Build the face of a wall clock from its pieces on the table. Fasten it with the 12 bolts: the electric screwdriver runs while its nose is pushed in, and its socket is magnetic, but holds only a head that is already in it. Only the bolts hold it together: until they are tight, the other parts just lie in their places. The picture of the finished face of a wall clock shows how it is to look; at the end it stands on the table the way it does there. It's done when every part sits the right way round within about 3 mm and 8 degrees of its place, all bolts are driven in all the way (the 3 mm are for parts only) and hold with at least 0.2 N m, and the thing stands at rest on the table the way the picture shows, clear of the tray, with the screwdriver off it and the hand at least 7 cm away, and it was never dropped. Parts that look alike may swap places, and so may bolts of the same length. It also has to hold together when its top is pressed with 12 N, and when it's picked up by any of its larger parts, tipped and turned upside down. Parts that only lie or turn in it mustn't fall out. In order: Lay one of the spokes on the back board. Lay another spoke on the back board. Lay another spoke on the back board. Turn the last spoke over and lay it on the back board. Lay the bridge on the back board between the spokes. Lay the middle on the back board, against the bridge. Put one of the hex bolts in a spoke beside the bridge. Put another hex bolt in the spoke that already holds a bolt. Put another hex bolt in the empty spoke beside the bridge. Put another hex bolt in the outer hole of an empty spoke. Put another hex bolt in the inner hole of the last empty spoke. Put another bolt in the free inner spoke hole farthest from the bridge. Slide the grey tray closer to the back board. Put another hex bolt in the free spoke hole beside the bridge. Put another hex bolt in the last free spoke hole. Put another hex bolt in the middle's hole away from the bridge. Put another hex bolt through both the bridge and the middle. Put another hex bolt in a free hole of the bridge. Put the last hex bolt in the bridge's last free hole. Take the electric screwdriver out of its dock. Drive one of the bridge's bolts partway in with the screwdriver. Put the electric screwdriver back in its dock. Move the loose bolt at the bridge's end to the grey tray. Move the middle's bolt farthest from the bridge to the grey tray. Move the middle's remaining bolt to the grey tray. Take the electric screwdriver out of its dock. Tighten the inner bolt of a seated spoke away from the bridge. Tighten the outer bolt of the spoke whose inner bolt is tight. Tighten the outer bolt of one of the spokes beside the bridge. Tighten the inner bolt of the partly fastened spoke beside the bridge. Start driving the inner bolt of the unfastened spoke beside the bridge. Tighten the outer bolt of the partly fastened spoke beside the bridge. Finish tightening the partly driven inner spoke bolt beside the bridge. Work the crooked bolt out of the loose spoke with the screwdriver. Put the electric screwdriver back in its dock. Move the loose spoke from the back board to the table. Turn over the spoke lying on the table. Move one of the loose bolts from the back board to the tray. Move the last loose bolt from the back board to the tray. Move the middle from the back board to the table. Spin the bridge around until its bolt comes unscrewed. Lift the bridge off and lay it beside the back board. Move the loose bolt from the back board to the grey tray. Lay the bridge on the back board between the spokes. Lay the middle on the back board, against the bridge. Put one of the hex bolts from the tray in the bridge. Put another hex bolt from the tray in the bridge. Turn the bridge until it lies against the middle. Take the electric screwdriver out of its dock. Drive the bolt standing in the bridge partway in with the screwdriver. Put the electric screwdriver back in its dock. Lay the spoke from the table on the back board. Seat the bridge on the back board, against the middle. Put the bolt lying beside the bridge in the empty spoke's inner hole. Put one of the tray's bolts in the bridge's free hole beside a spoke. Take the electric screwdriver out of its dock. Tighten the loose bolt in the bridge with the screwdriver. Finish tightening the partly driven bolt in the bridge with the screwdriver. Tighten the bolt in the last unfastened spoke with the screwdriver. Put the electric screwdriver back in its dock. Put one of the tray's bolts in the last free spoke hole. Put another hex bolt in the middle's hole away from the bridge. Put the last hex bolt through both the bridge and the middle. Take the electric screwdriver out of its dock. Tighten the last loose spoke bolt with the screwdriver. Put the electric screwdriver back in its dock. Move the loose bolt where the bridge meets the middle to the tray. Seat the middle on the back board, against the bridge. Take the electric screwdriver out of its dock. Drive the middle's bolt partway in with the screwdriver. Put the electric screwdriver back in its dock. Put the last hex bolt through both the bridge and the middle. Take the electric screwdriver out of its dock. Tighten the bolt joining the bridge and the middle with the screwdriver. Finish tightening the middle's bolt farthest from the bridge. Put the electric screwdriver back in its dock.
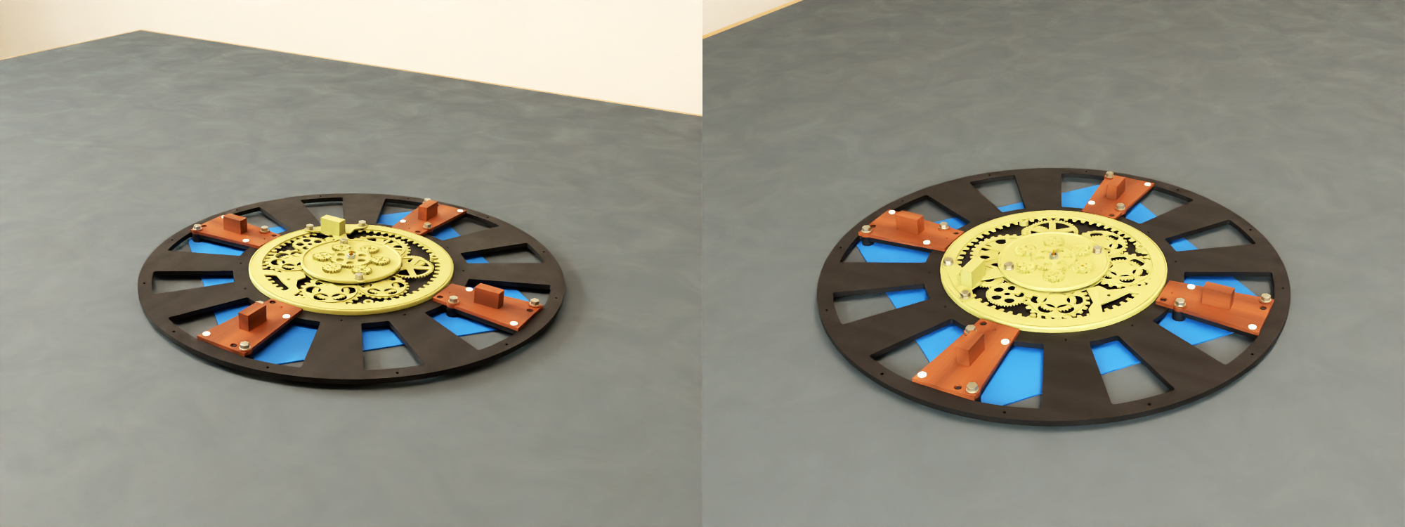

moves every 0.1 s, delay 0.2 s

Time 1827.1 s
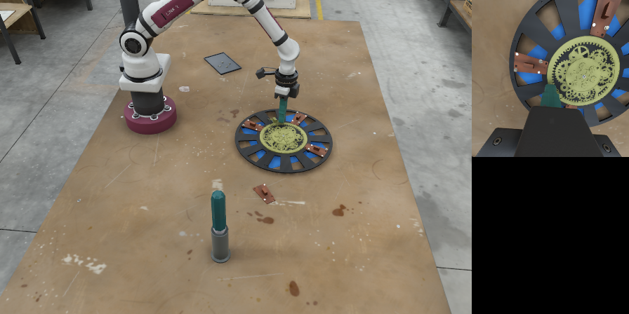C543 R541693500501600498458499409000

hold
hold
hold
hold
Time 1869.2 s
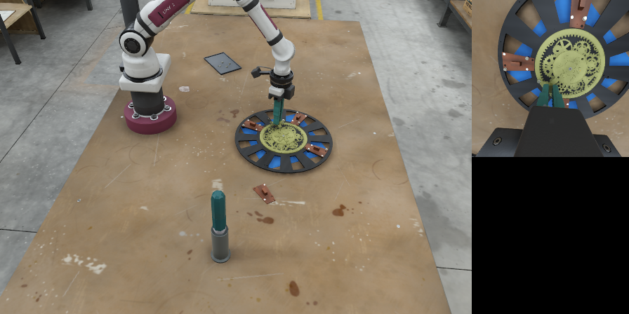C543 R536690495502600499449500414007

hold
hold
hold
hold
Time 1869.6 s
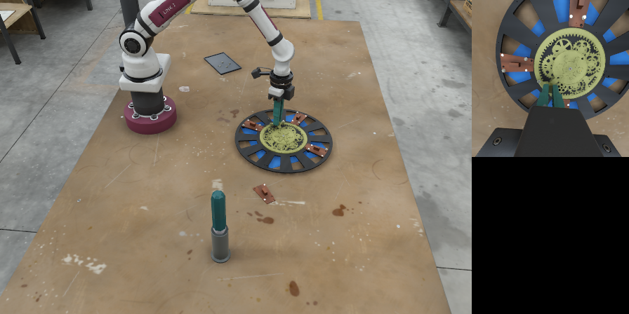C543 R536691495501600497447498415007

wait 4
R500501500
hold
R500502500
hold
hold
hold
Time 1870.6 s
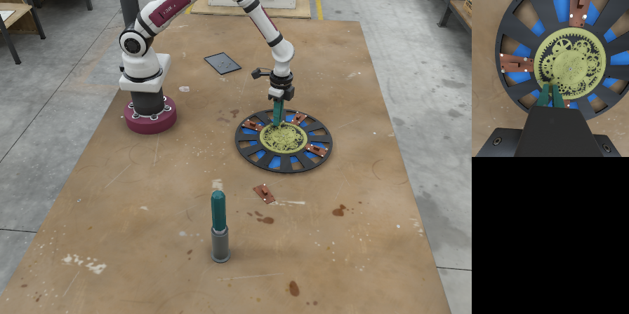C543 R536692495502600497447498415007

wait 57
R499501500501500499500
R499501500502499499500
hold
hold
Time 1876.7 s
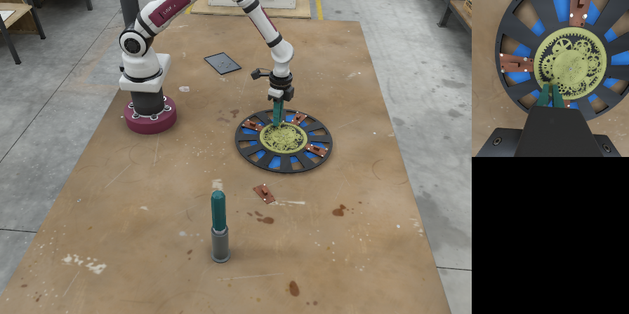C543 R536692495502600498447500415007

hold
hold
hold
hold
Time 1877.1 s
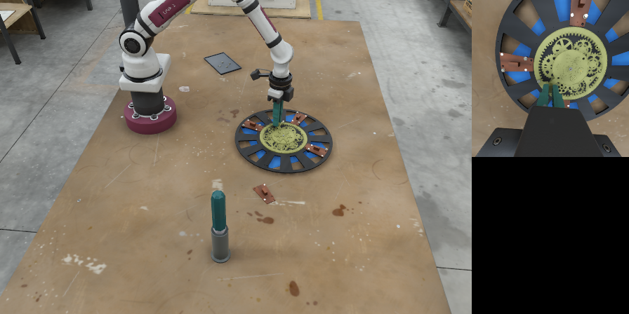C543 R536692495502600499448500415007

hold
hold
hold
hold
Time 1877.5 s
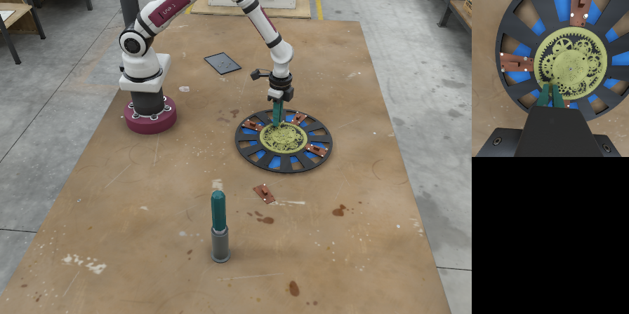C543 R536692495502600499448500415007

hold
hold
hold
hold
hold
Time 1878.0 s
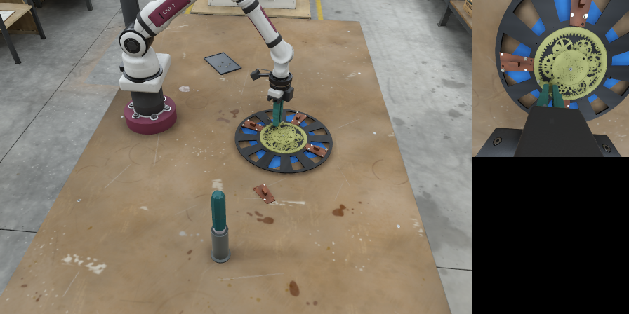C543 R536692495502600499448500415007

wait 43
R500500500500502501500
R500500501500504502500
R500501501500505501500
R499500501500506500500
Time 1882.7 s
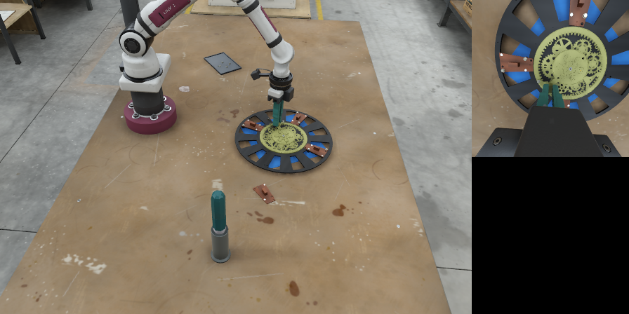C543 R536692495501600499446500416007

R499500501500506500500
R500501501500505500500
R500501501500505500500
R499500501500506500500
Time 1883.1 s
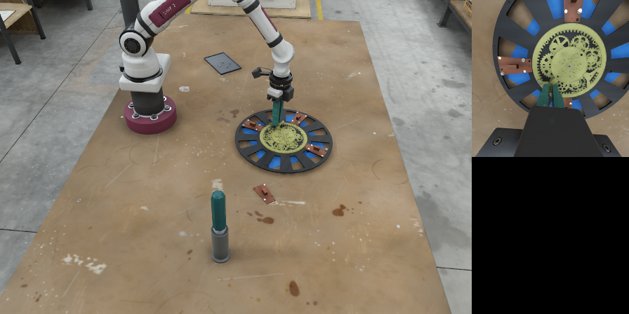C543 R536692495501600498440499420007

R499500501500506500500
R500500502500505500500
R500500501500504501500
hold
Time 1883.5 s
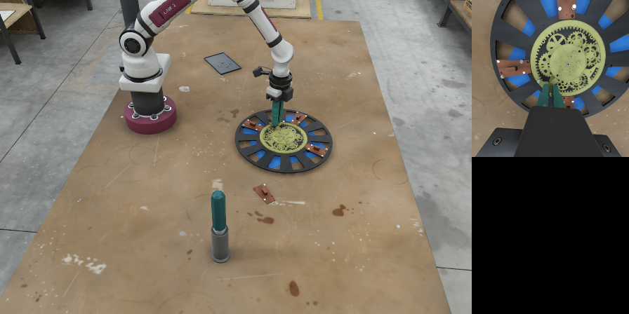C543 R535692496501600498433499425007

hold
hold
hold
hold
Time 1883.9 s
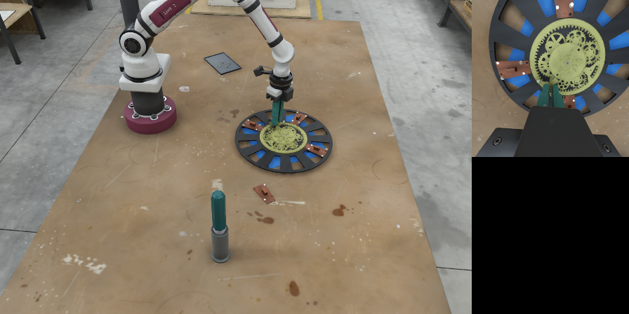C543 R535692496500600498431499427007

hold
hold
hold
hold
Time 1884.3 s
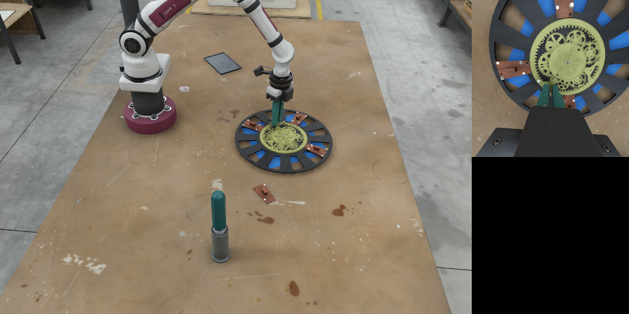C543 R535692496500600498431499427007

hold
hold
hold
hold
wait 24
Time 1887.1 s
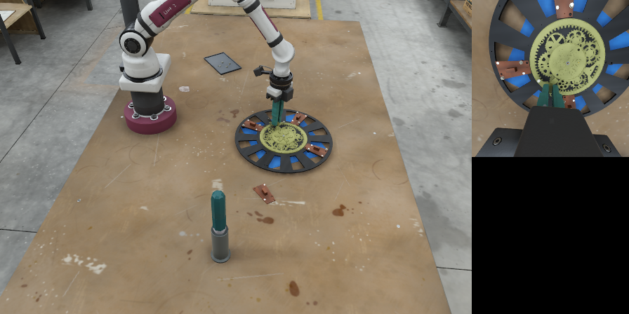C543 R535692496500600498431499427007

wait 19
R500500501500501499500
R499500502500504499500
R499500502500506499500
hold
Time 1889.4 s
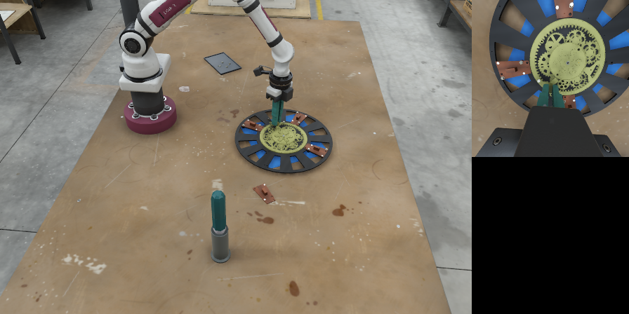C543 R535692496501600498431499428007

hold
hold
hold
hold
